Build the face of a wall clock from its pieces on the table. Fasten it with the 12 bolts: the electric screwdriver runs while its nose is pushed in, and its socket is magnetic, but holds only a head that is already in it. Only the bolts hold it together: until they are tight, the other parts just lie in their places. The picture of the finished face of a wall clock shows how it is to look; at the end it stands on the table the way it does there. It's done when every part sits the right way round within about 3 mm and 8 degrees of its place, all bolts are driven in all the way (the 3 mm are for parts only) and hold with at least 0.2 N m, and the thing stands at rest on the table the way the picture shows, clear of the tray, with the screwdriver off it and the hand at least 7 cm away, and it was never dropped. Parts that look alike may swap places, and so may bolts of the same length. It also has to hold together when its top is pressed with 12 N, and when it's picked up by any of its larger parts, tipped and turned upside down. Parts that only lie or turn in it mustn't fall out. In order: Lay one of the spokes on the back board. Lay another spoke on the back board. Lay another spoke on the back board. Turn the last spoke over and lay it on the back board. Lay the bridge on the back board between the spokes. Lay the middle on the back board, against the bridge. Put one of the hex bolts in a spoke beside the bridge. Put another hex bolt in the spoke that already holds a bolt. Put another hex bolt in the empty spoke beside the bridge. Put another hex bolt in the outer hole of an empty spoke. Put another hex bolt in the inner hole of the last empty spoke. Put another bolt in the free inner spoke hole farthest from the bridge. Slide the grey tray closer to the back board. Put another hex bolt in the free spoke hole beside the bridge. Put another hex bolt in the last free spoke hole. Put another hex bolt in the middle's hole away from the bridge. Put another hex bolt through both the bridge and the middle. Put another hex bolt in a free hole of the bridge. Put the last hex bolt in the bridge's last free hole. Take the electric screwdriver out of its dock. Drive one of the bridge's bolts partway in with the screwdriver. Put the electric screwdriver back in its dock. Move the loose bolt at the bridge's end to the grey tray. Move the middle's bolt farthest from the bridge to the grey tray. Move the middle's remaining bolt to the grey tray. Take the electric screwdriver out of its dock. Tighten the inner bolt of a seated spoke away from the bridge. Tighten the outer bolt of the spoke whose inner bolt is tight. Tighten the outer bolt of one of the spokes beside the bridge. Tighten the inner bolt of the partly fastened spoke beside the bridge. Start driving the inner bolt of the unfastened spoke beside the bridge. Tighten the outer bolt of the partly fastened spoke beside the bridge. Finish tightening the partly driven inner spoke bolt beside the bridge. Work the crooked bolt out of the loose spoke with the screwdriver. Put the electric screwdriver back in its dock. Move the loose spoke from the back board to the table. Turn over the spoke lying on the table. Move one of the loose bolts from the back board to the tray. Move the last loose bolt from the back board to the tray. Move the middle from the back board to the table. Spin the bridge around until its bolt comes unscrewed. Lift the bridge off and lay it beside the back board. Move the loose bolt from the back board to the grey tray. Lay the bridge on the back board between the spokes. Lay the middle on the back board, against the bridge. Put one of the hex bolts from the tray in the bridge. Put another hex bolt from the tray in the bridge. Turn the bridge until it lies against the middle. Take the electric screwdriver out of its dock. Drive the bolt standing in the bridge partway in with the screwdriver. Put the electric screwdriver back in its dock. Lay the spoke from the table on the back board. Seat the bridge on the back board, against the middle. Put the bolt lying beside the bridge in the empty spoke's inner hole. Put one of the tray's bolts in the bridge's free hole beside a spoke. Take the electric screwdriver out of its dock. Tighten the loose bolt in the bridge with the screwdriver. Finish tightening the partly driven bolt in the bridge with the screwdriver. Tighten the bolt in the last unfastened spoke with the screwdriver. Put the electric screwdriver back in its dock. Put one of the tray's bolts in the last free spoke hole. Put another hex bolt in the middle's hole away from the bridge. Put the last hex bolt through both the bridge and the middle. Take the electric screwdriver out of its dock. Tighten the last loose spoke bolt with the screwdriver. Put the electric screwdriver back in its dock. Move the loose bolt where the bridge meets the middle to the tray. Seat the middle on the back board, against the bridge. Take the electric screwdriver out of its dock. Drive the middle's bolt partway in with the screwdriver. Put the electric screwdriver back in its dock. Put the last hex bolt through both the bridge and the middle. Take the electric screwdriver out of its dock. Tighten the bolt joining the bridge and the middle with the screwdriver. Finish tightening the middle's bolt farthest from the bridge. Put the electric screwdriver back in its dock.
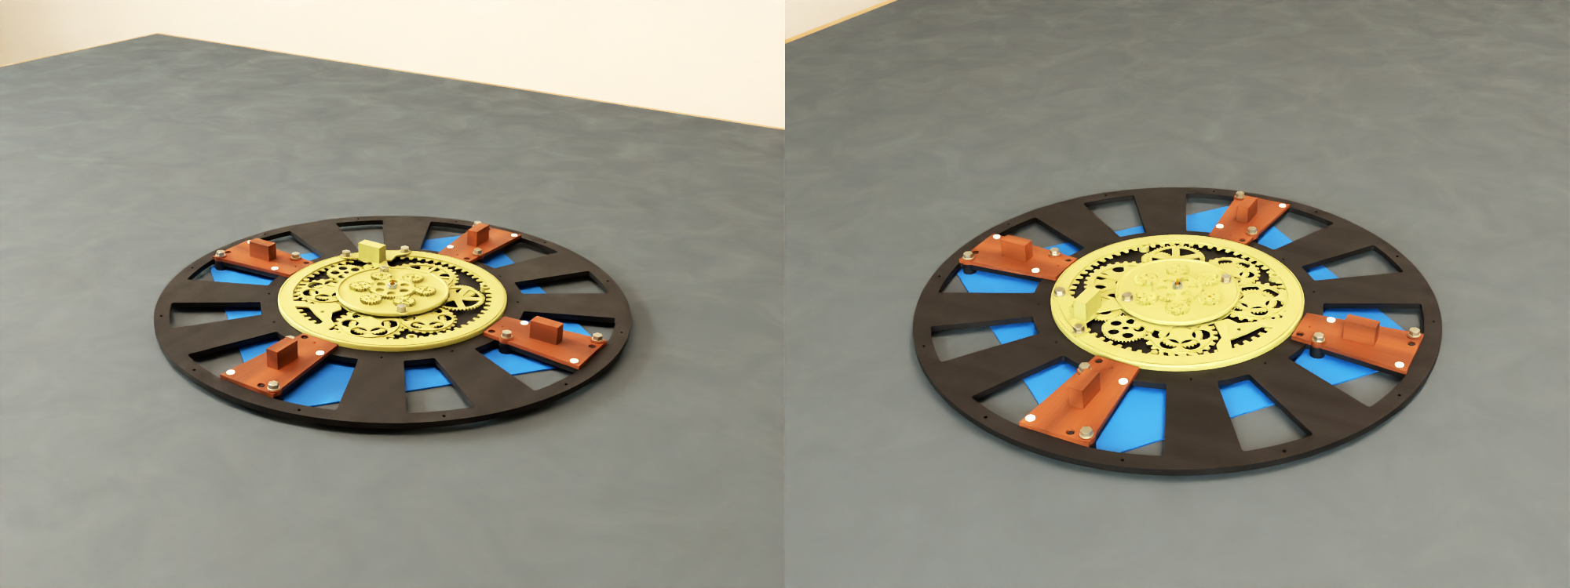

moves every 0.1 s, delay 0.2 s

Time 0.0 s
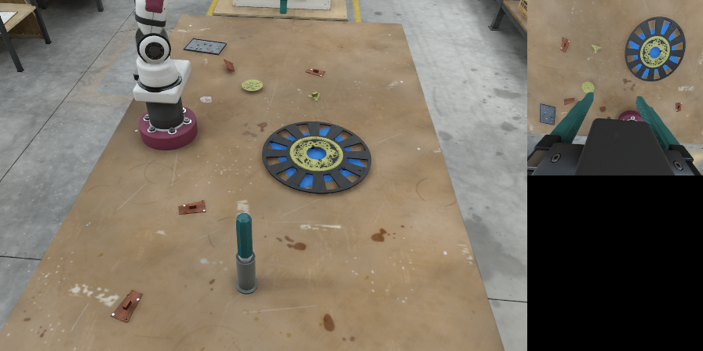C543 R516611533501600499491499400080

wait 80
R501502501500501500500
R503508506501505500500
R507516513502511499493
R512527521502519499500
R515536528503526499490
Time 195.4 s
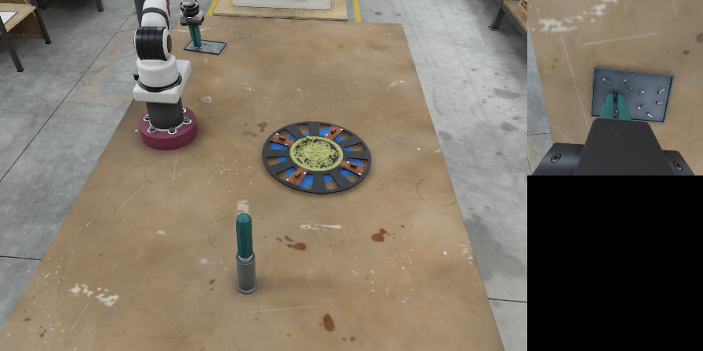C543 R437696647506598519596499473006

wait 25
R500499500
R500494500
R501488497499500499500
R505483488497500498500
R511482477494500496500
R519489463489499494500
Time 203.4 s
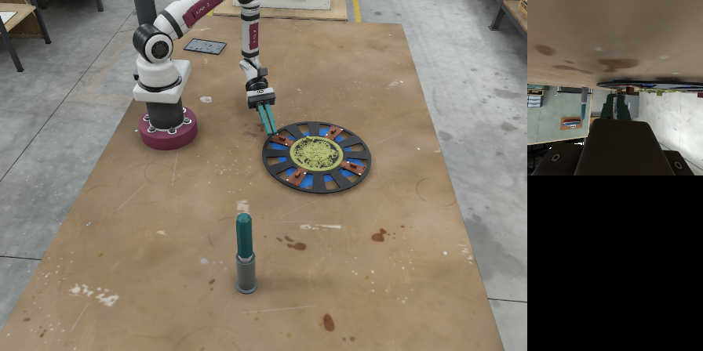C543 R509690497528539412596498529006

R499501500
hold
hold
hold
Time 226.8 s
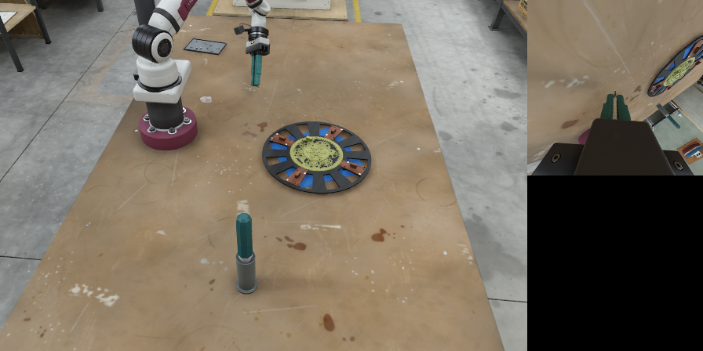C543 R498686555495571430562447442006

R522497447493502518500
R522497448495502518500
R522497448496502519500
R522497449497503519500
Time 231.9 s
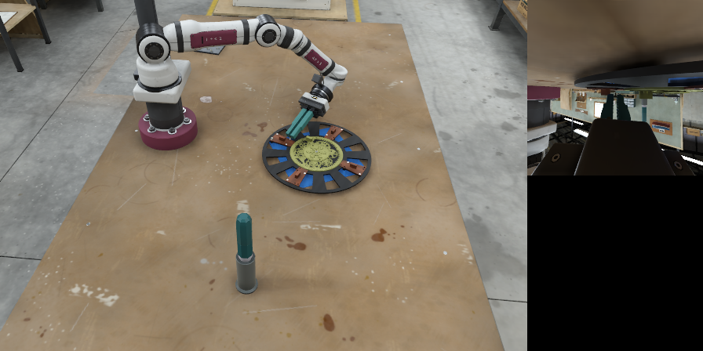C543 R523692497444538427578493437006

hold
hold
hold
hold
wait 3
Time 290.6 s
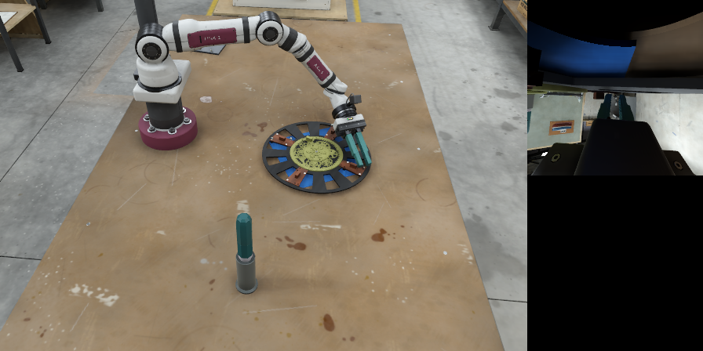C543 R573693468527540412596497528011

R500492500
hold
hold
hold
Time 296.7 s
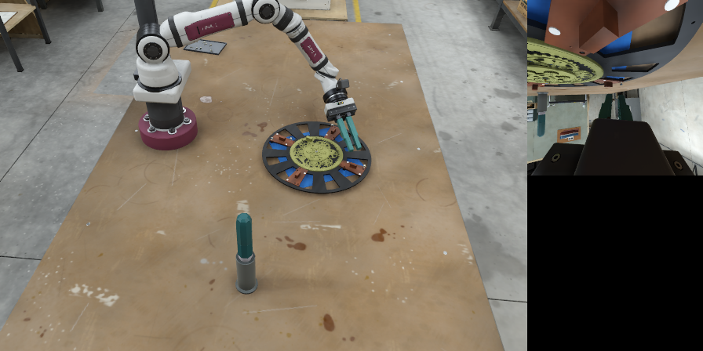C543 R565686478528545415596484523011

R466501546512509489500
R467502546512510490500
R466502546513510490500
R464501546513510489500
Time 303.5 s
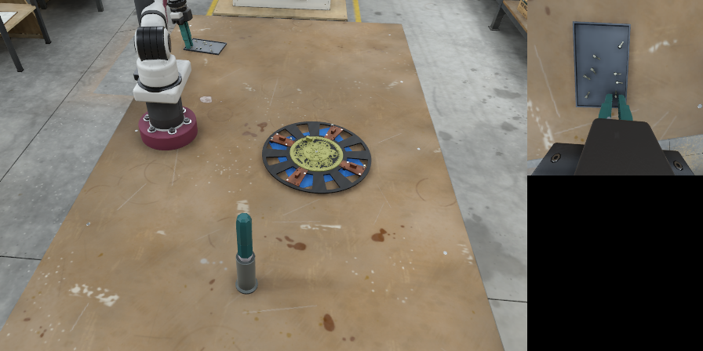C543 R429696644518598493467499406011

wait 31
R500500500
R500496500
R501490499500499500500
R504484493499498500500
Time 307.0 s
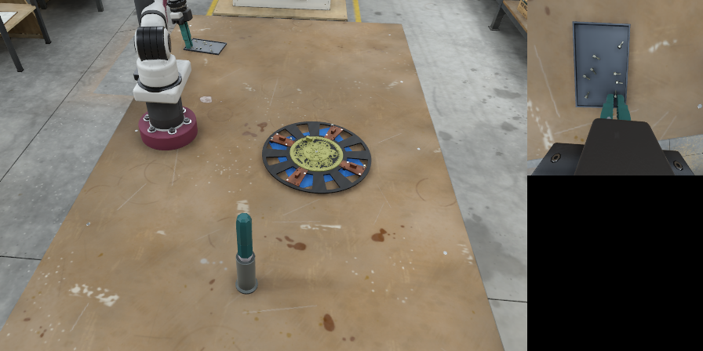C543 R429696644518598493467499406006

R507481486497496500500
R513486475493492500500
R518493464491489501500
R523497455489487502500
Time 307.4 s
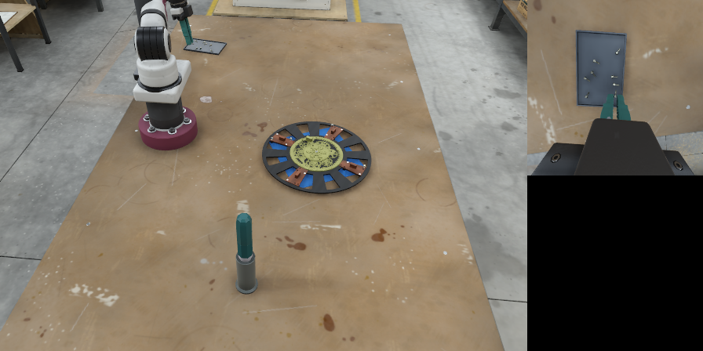C543 R430691641518598492470498405006

R525497450488486502500
R526498447487485503500
R526498447486485503500
R527498447486485504500
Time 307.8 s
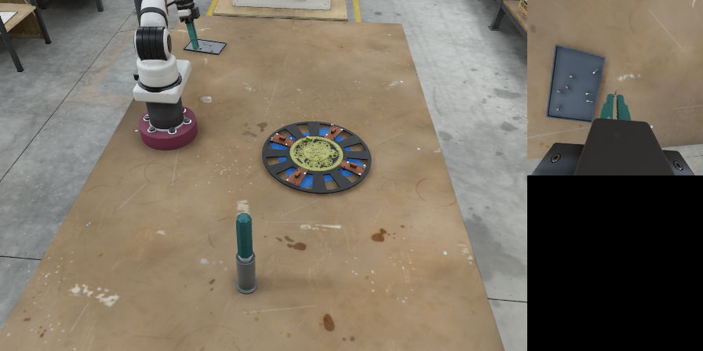C543 R440688624518597483488485402006

R528499447487485504500
R528499448487485505500
R527498449487485505500
R528498447487486505500
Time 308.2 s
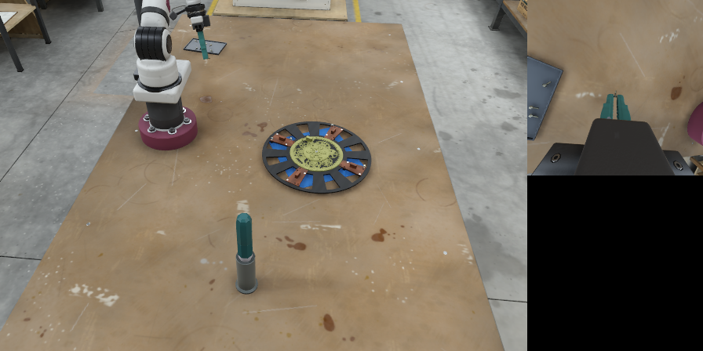C543 R451688603517594471510469406006

R528499446487486506500
R527500447487486507500
R525500448487486507500
R525498448487486507500
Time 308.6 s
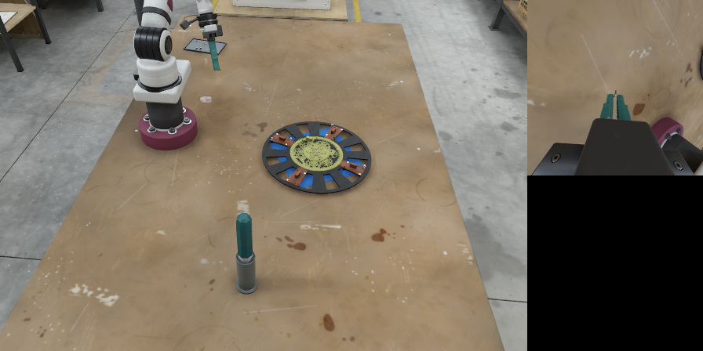C543 R463687582517590459532456416006

R525497448487486507500
R525498449487486508500
R525498450487487509500
R525498449488487509500
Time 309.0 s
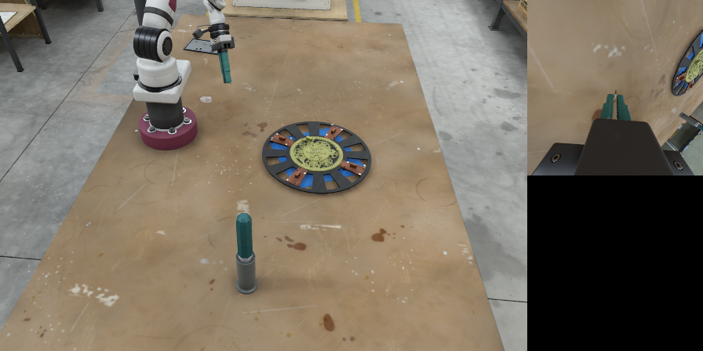C543 R474687561517584448553447433006

R526498448488487509500
R527498448487487510500
R527498449487488510500
R527498449488488510500
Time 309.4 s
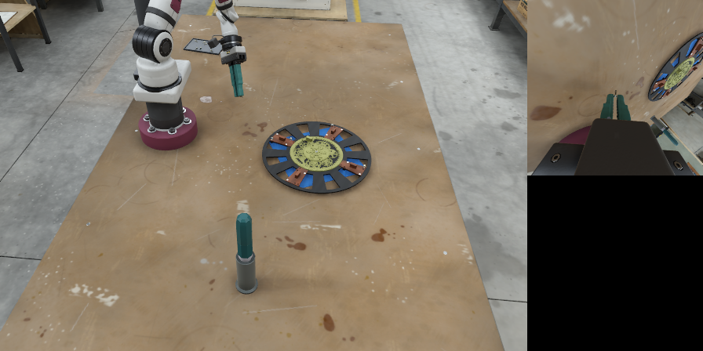C543 R485686540516577438571447453006

R526498450488489511500
R526497451488489512500
R526497451487489512500
R526498451487489512500
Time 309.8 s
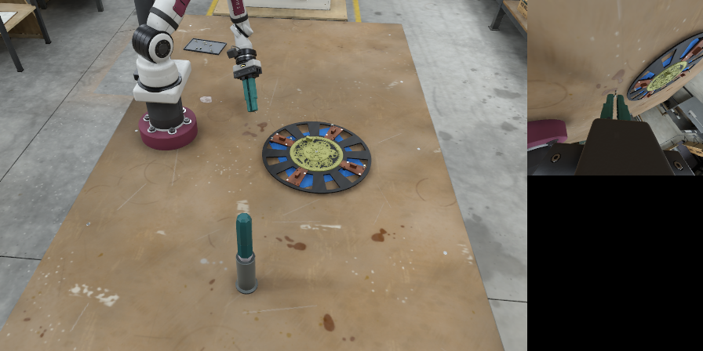C543 R495686522516569430583452472006

R526499451488490512500
R527498450488490512500
R527497449488490513500
R527497450488491513500
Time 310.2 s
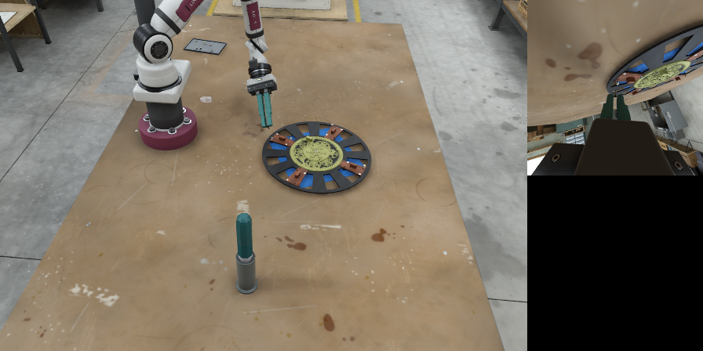C543 R508686499514558420594468493006

R527499451488492513500
R525500453489492513500
R523501456490493512500
R517506469492495509500
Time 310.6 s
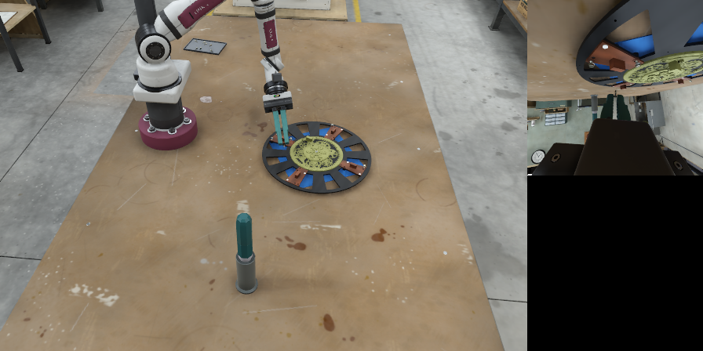C543 R519685478513548413599487508006

R510512482495497505500
R504513493498498502500
R502509498
R501505500
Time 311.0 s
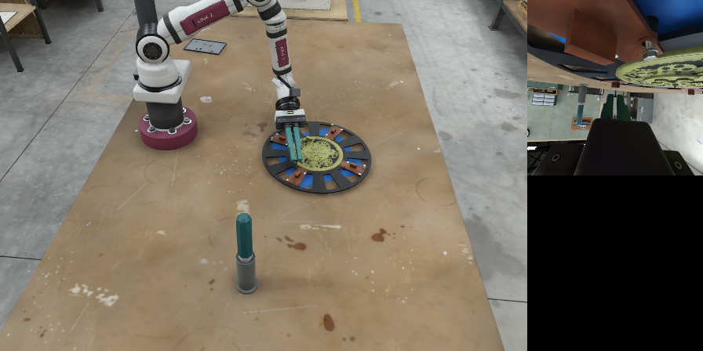C543 R526688465513540409599502515006

hold
hold
hold
hold
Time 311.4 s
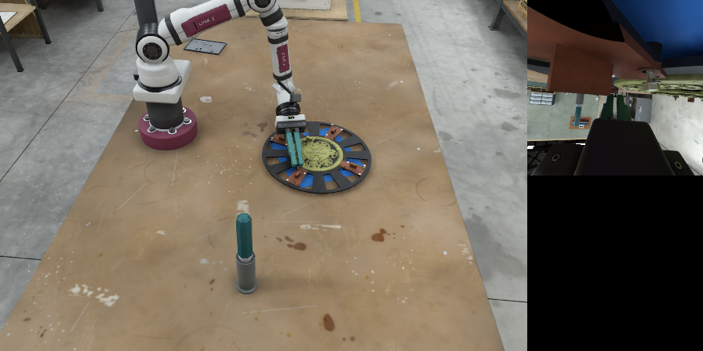C543 R527691465514539409599502516006

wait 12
R500501500500499501500
R501502500
R501502500501499501500
R500501500501499501500
hold
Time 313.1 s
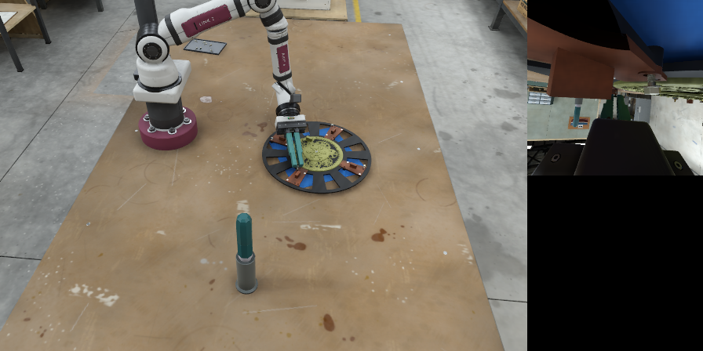C543 R527691465514539409599503517006

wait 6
R500501500
R500503500
R500504500
R500503500
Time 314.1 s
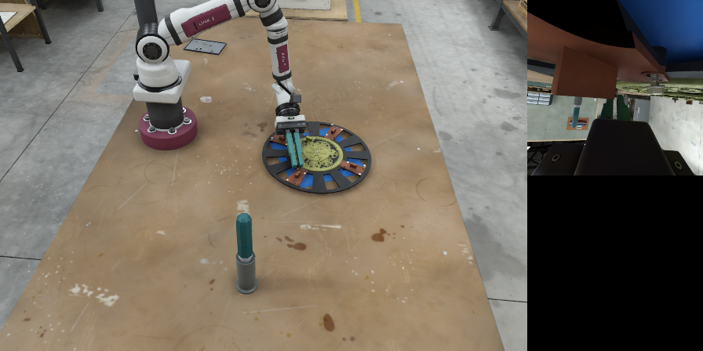C543 R527691465515540410598504518006

R500503500
R500503500
R500502500
R500502500
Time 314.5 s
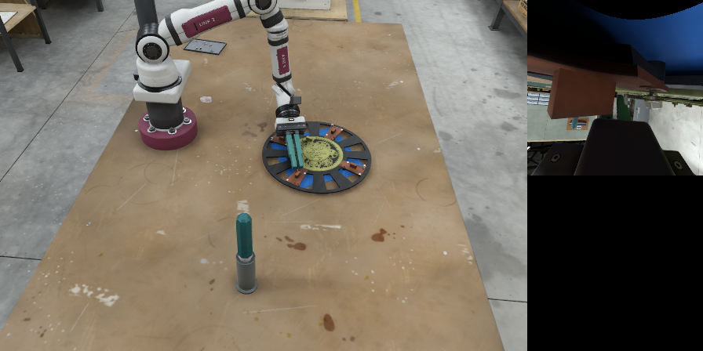C543 R527693465515540410598504518006

hold
hold
hold
hold
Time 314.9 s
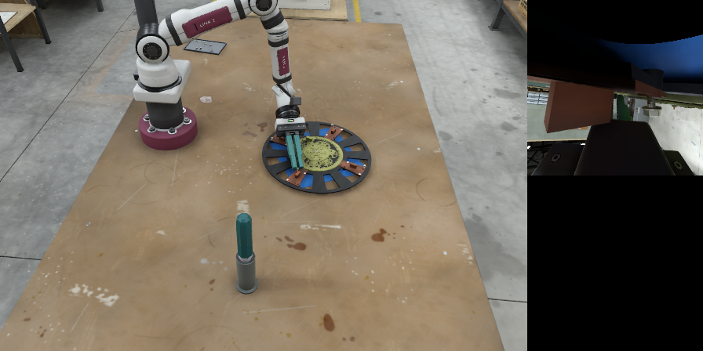C543 R527693465515540409598504518006

hold
hold
hold
hold
hold
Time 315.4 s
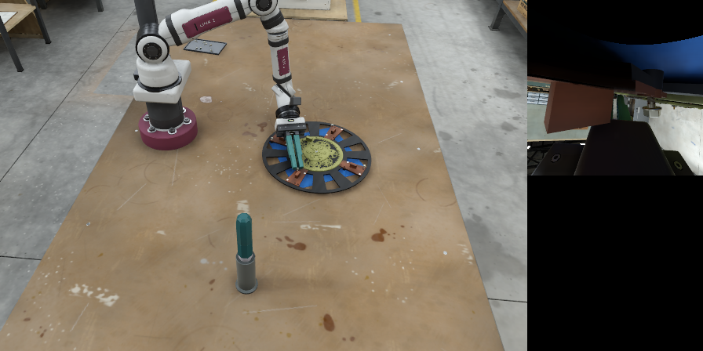C543 R527693465515540409598504518006

R500502500500500500509
R500501500
hold
hold
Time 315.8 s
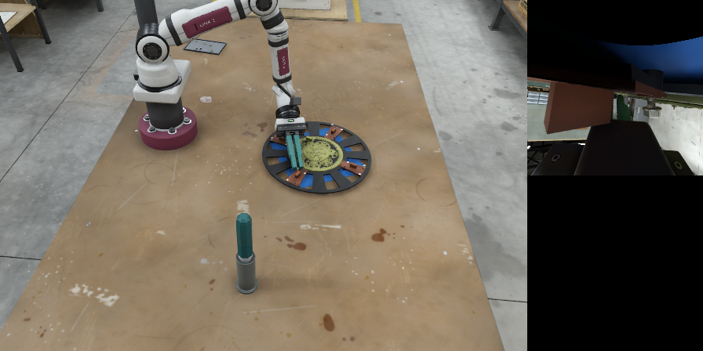C543 R527693465515539409598504517006

R500500500501500500514
R500500500500500500504
R500500500500500500497
R500500500
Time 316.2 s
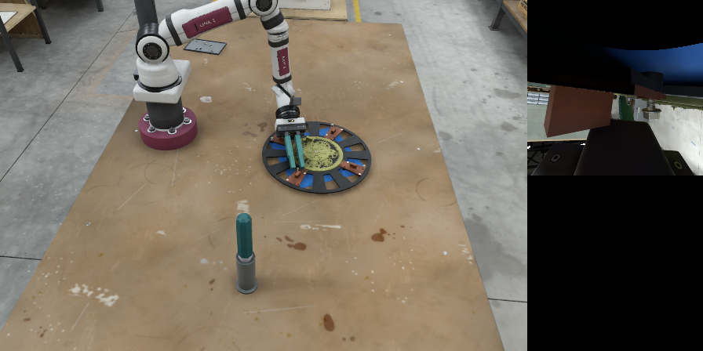C543 R527694465515540410598503518020

R500500500500500500497
R500500500500500500497
R500500500500500500497
hold
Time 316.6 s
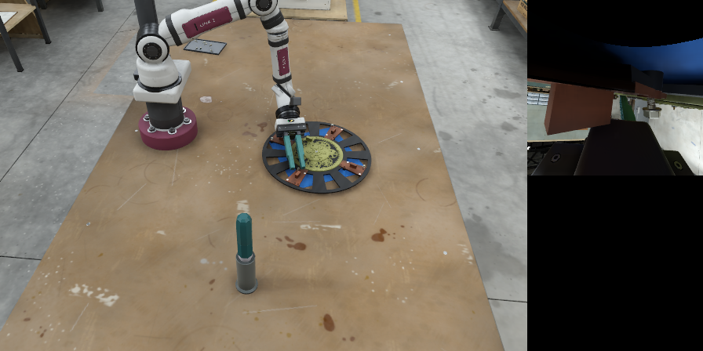C543 R527694465515540410598503518012

R500500500500500500497
R500498500
R500496500
R500494500500500500496
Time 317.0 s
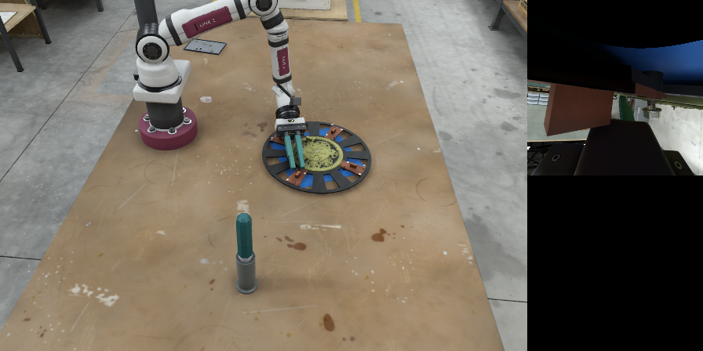C543 R527694465515540410598503518014

R500492500
R500493500
R500496500
hold
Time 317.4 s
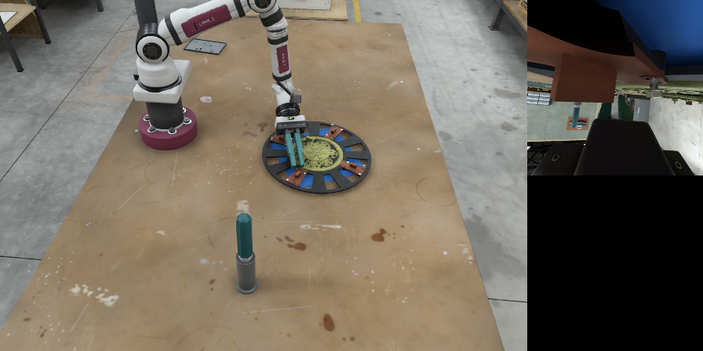C543 R527692465515540410598504518011

hold
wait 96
R500499500
R499496502
R498492506502501498500
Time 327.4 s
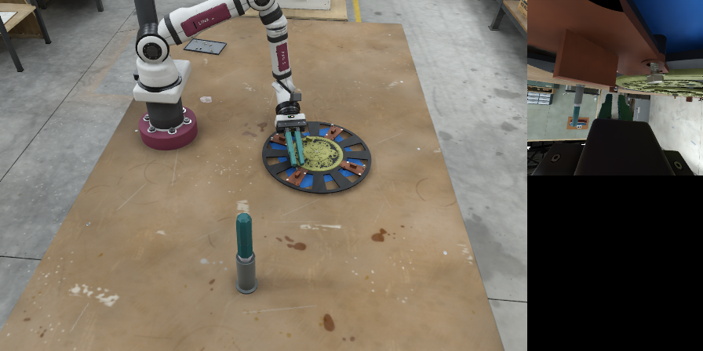C543 R527690465515540410598503518010

R493491518505503492500
R486492531507506487500
R481496542509509483500
R479499548511511481500
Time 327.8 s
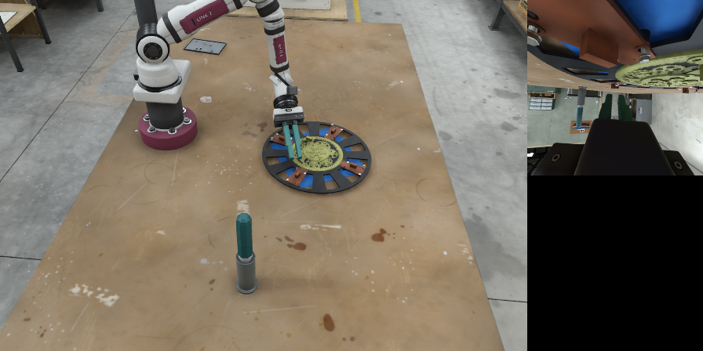C543 R525687470516543411599495515010

R479501552512512480500
R479502553513513480500
R478502552513514481500
R478501552513515481500
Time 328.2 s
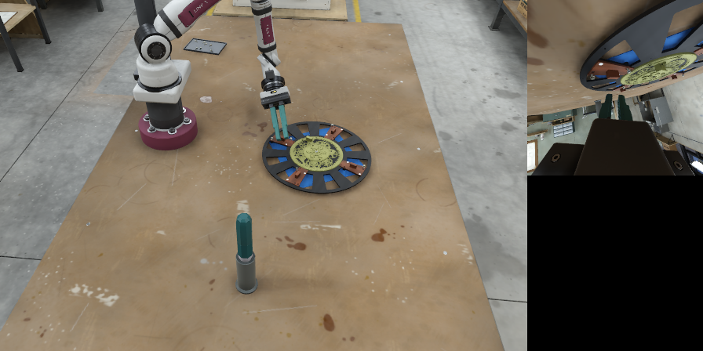C543 R516686490516552416595467498010

R477501553513516482500
R477502554513516482500
R478502554513516483500
R478501554513517483500
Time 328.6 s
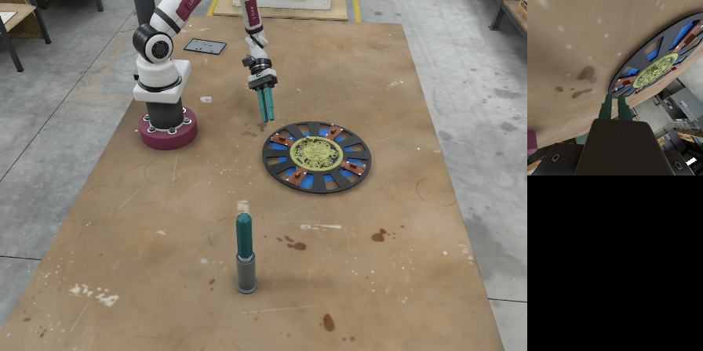C543 R507686509516561423582448476010

R478501554514518484500
R478501554514518485500
R477501554513518485500
R477502553513519486500
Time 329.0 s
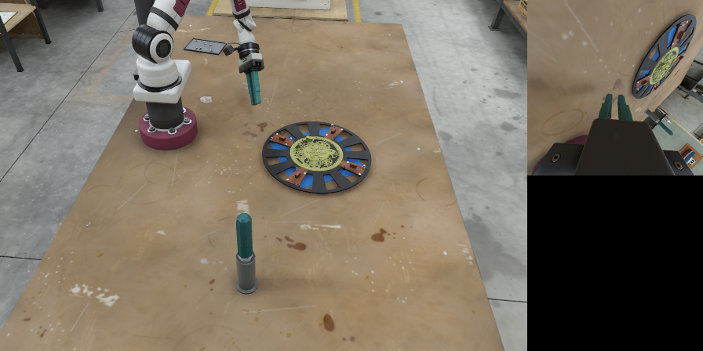C543 R496686534516572432555436446010

R477502553513520487500
R477501553513520487500
R477501555514520487500
R478502555514521488500
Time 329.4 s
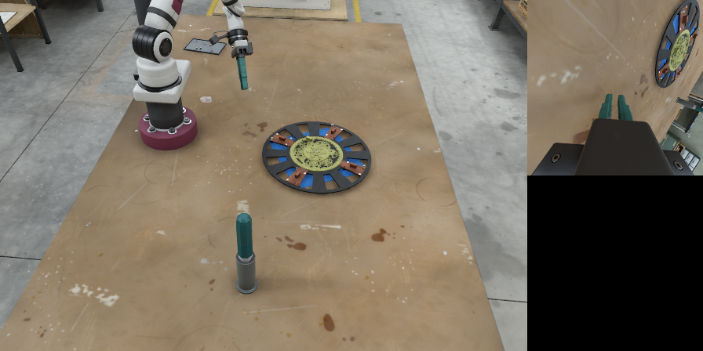C543 R487686552516578440528438427010

R479502555513521489500
R479501555513521490500
R479500556513522491500
R480500556513522491500
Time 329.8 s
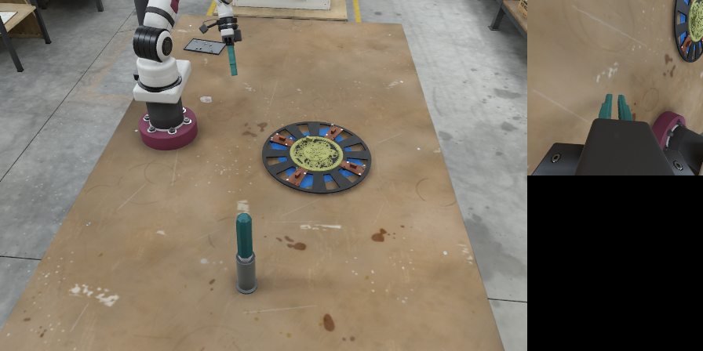C543 R478687575515585450495451413010

R480500555513522491500
R480500555513522492497
R479500555514523493509
R477500556514523494500
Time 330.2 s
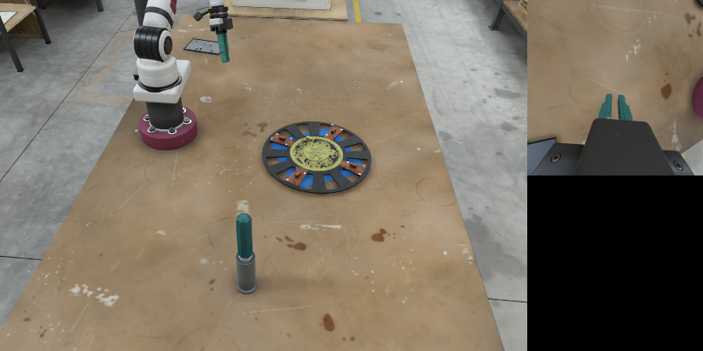C543 R467686600514592463458471414010

R478501555513523495504
R479502553512522495500
R482506545511519496500
R485509535509515498500
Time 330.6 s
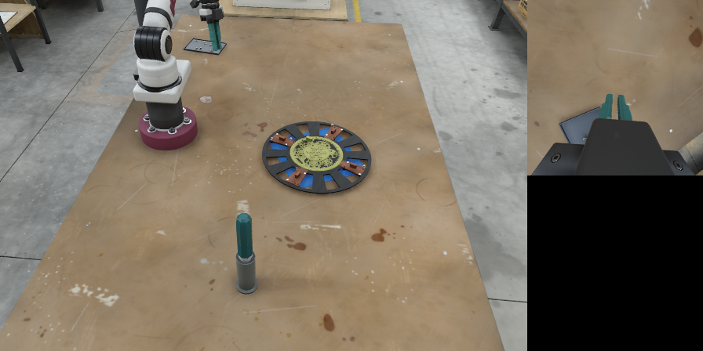C543 R458687622512596474430490430008

R491511521506509499500
R496511510504504499500
hold
R500502501
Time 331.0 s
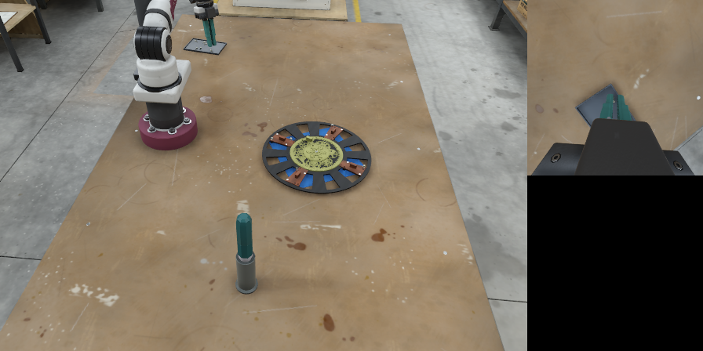C543 R452690634511598482418499443007

hold
hold
hold
hold
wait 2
